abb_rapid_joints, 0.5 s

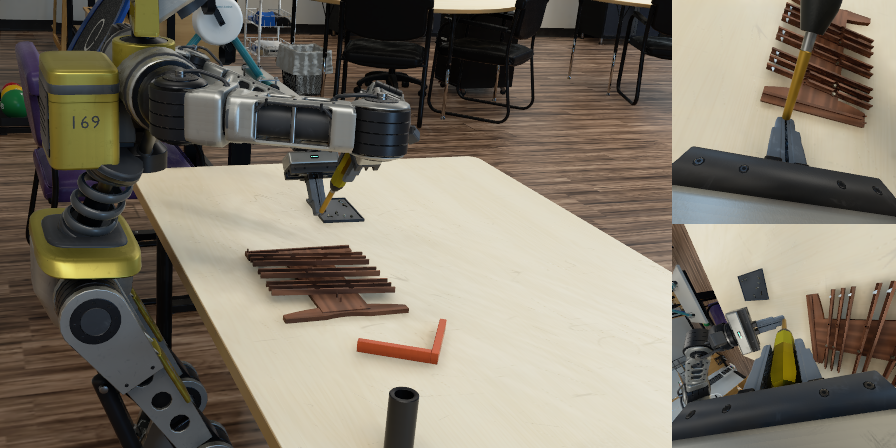R joints 91 35 -95 104 -72 49 61, 431 13 958, 0 64 -77, 0 -77 -64, 31. L joints 65 54 -84 101 -76 53 -56, 428 133 832, 0 -61 -80, -100 0 0, 1. Torso joints 386. Base. Camera -263 -1587 1481, 37 86 -34, 93 -37 7
T_ROB_R: MoveAbsJ [91.3,35.4,-95.4,103.6,-72.3,48.6,60.8], vmax, fine, tool0;
T_ROB_R: g_MoveTo 30.7;
T_ROB_L: MoveAbsJ [65.2,54.4,-84.4,100.7,-76.2,53.2,-55.7], vmax, fine, tool0;
T_ROB_L: g_MoveTo 1.1;
Set_torso [385.7];
Set_base [0.0,0.0,0.0];

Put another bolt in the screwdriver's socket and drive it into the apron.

T_ROB_R: MoveAbsJ [91.3,35.5,-95.3,103.7,-72.2,48.5,60.8], vmax, fine, tool0;
T_ROB_R: g_MoveTo 20.7;
T_ROB_L: MoveAbsJ [65.2,54.4,-84.4,100.7,-76.1,53.2,-55.7], vmax, fine, tool0;
T_ROB_L: g_MoveTo 16.1;
Set_base [-0.1,0.0,0.0];
